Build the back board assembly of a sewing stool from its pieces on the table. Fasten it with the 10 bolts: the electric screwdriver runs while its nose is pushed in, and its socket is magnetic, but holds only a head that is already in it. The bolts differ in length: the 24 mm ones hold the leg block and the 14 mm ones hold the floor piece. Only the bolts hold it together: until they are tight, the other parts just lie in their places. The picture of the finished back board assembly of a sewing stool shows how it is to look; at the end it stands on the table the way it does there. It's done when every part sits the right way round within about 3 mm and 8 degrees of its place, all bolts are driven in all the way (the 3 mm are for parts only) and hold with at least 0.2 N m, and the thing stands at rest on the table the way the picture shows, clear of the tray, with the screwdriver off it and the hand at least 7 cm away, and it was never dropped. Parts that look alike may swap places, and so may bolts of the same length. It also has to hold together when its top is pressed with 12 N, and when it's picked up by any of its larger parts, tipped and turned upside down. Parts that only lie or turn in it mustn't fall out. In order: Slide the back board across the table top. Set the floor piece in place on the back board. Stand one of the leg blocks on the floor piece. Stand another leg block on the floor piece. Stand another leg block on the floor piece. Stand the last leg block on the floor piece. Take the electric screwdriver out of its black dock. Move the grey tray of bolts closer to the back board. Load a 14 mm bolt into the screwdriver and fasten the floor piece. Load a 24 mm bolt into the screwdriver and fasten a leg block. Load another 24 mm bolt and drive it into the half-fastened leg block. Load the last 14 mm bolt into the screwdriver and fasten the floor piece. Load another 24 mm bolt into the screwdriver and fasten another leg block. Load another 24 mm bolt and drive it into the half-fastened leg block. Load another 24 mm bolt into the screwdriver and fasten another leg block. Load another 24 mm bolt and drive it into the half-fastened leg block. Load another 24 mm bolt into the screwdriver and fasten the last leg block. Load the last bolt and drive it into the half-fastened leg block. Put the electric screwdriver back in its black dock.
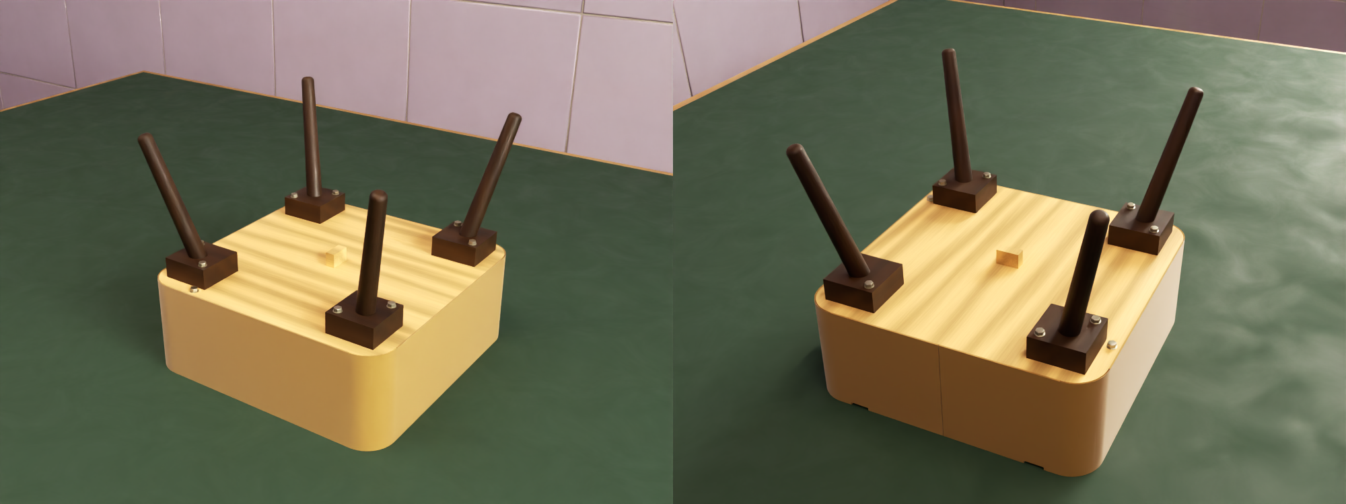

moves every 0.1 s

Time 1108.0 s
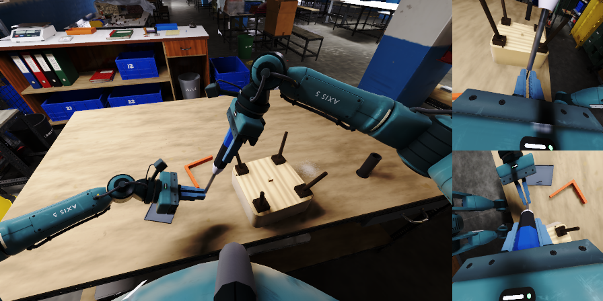C543 R501585337466594493486502599032e584549306 L488621340587546520522501402006e384581268 E502543

R512499509501501497500 L482506500490495506500
R521497516501501496500 L482510503484491509500
R532496522501500494500 L481515506477487513500
R539495528502500493500 L482518509474484516500
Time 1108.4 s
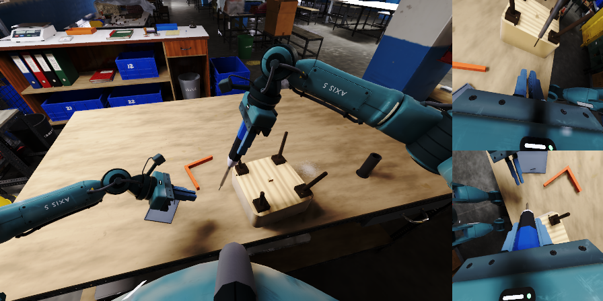C543 R512584345473596495487501599032e586547306 L479629342575564517538479410006e381574271 E502543

R541495532502500493500 L481520510474481517500
R543496533502500492500 L481520509475478518500
R544496533503500492500 L481520509477476519500
R544496532503500492500 L481519510479475519500
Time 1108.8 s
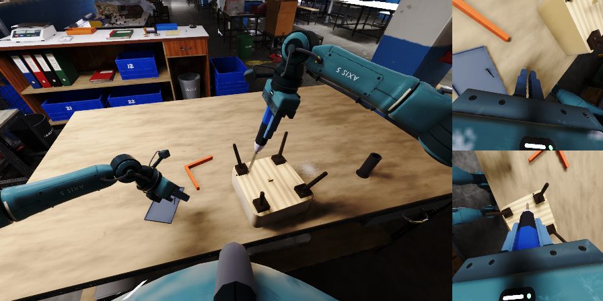C543 R532582359484599498487500599032e589542305 L467641345550586510571466439006e384570279 E502543

R544496532502500492500 L481518510481474519500
R544497532502500491500 L480518509483473520500
R543498531502500491500 L479517509486472520500
R537499527502500493500 L481515508489473519500
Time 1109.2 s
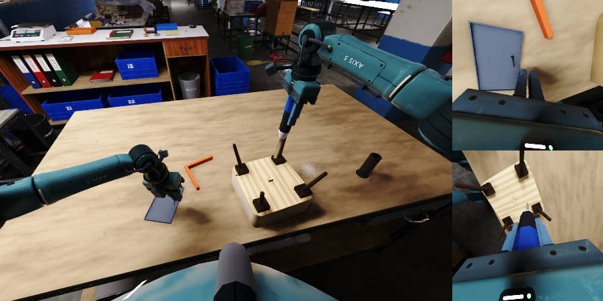C543 R551581373497600500487499599032e586538306 L453649346520598502596481481006e392571288 E502543

R530500521502500494500 L483513506492476518500
R520501514502500496500 L487510505494481514500
R510502508501500498500 L492506503497488509500
R503501503 L496503501499494505500
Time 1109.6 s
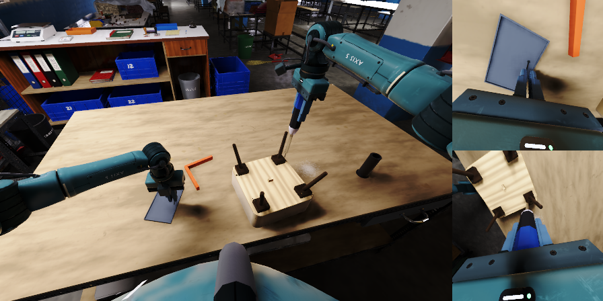C543 R559582378502600502487498599032e583536307 L446652346502600497600498506006e399572293 E502543

hold
hold
R500499500 L500499500500500500500
hold
L500500500
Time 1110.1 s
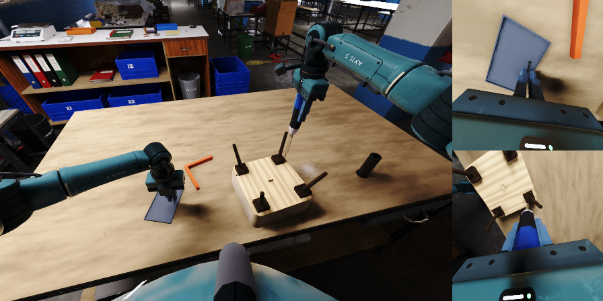C543 R559582378502600502487498599032e583536307 L446652346501600497600499507006e399572294 E502543

hold
hold
hold
hold
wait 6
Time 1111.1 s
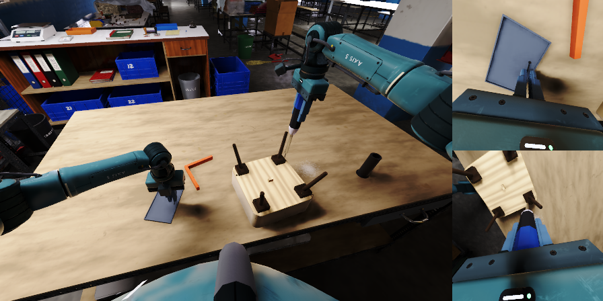C543 R559582378502600502487498599032e583536307 L446652346501600497600499507006e399572294 E502543

hold
hold
hold
hold
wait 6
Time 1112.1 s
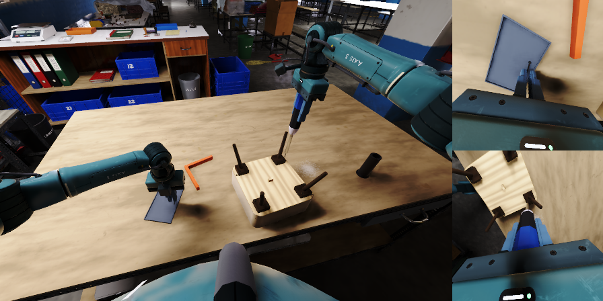C543 R559582378502600502487498599032e583536307 L446652346501600497600499507006e399572294 E502543

R499500500
R499502500
R500503500
R500502500
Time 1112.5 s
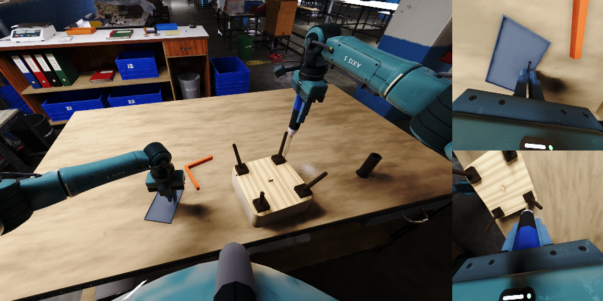C543 R558584378502600502487498599032e583537307 L446652346501600497600499507006e399572294 E502543

R500501500
R500501500
R500501499
hold
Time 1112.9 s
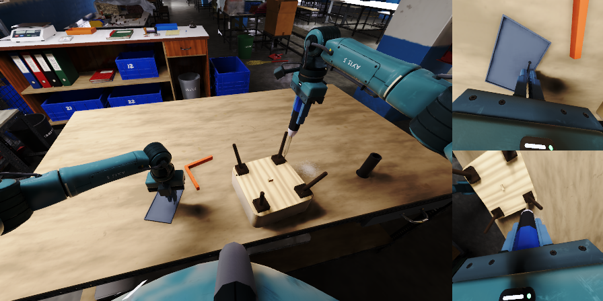C543 R558584378502600502487498599032e583537307 L446652346501600497600499507006e399572294 E502543

hold
R500499500
hold
hold
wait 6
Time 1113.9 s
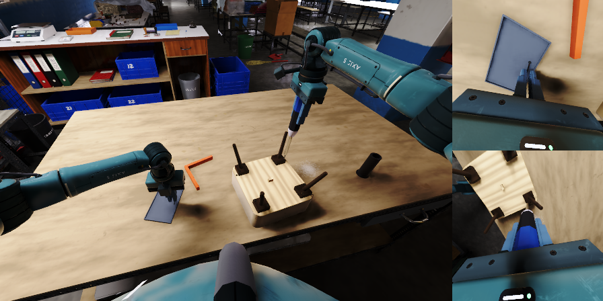C543 R559585378502600502487498599032e583538307 L446652346501600497600499507006e399572294 E502543

hold
hold
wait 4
R500500499
R500501498
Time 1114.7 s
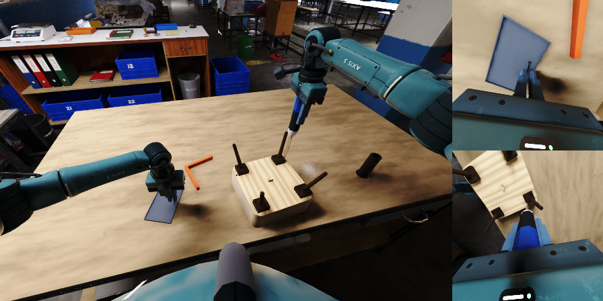C543 R559585378502600502487498599032e583538307 L446652346501600497600499507006e399572294 E502543

R500502498
hold
hold
hold
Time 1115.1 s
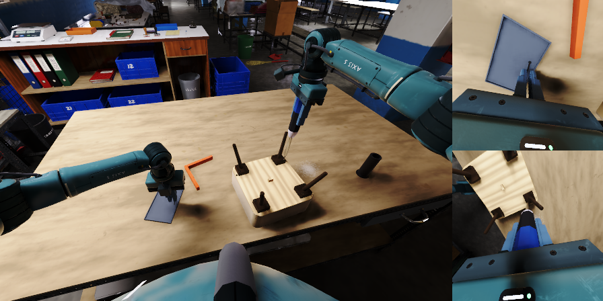C543 R559585378502600502487498599032e584538307 L446652346501600497600499507006e399572294 E502543

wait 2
R500500500
R500499500
R500498501
R500497501
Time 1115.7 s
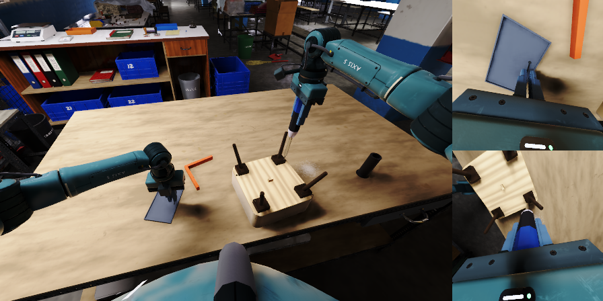C543 R559585378502600502487498599032e584538307 L446652346501600497600499507006e399572294 E502543

hold
hold
hold
hold
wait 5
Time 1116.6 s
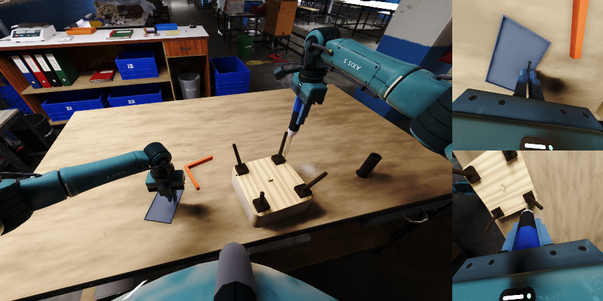C543 R559585378502600502487498599032e583538307 L446652346501600497600499507006e399572294 E502543

hold
hold
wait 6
R500500500
R499502500
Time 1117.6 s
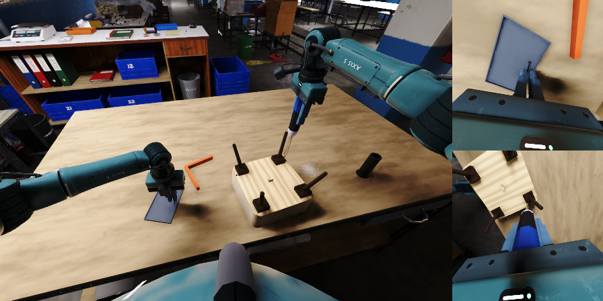C543 R559585378502600502487498599032e584538307 L446652346501600497600499507006e399572294 E502543

R499502500
hold
hold
hold
hold
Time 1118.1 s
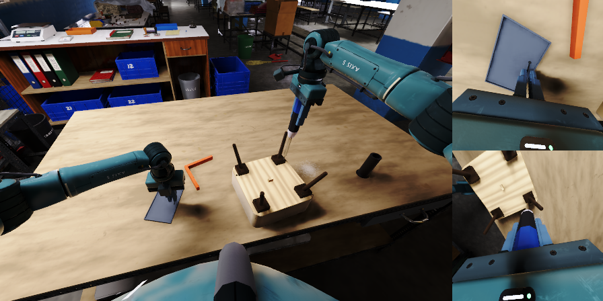C543 R558586378502600502487498599032e583538307 L446652346501600497600499507006e399572294 E502543

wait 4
R500500500
R500504500
R500508499
R500509499
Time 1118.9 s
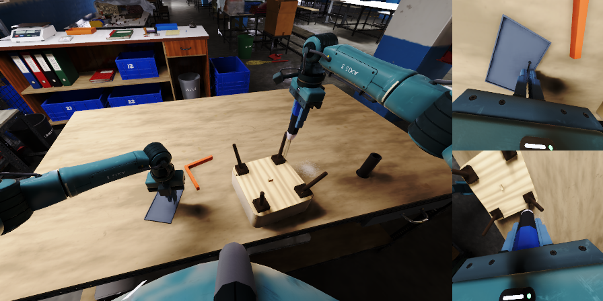C543 R558588378502600502487498599032e584539307 L446652346501600497600499507006e399572294 E502543

R500509500
R500510500
R500512500
hold
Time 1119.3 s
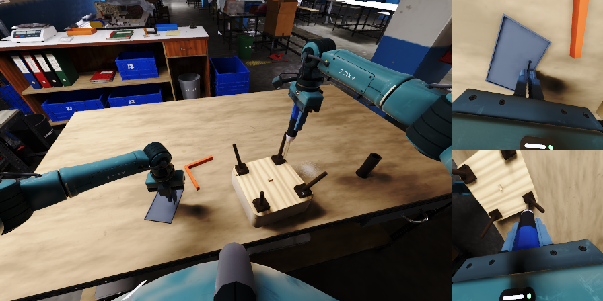C543 R558591379502600503487498599032e584541307 L446652346501600497600499507006e399572294 E502543

R501507500
hold
hold
R500506500
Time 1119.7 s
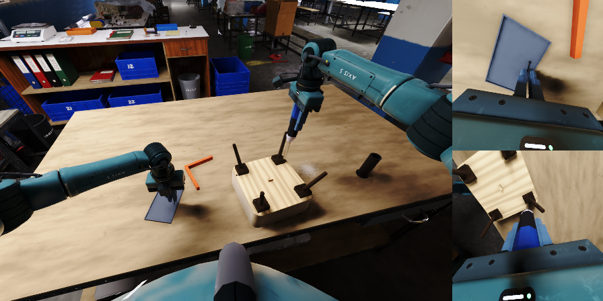C543 R559591379502600503487498599032e584541307 L446652346501600497600499507006e399572294 E502543

hold
R500507500
hold
hold
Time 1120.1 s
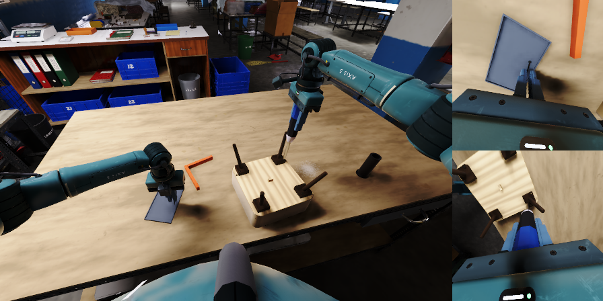C543 R558591379502600503487498599032e584541307 L446652346501600497600499507006e399572294 E502543

hold
hold
hold
hold
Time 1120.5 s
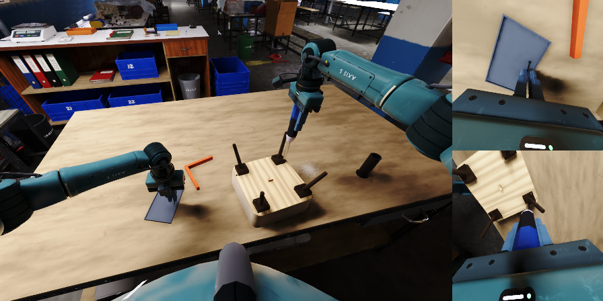C543 R558591379502600502487498599032e584541307 L446652346501600497600499507006e399572294 E502543

hold
R500507500
hold
hold
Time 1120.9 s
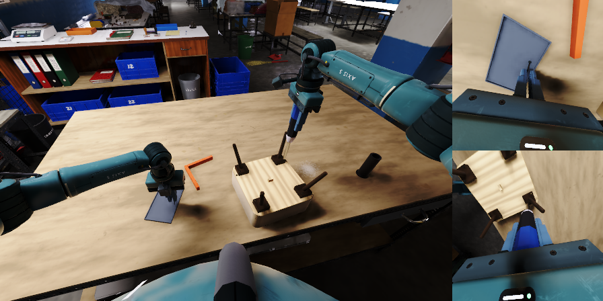C543 R558591379502600503487498599032e584541307 L446652346501600497600499507006e399572294 E502543

hold
hold
hold
hold
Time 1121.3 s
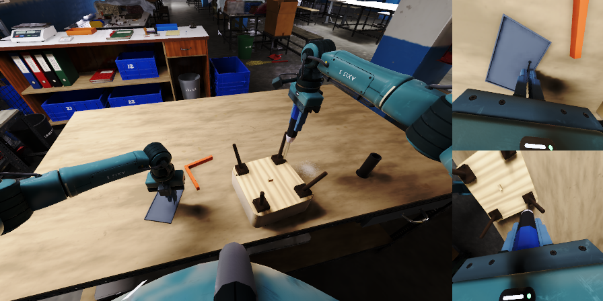C543 R558591379502600502487498599032e584541307 L446652346501600497600499507006e399572294 E502543

R500507500
hold
hold
hold
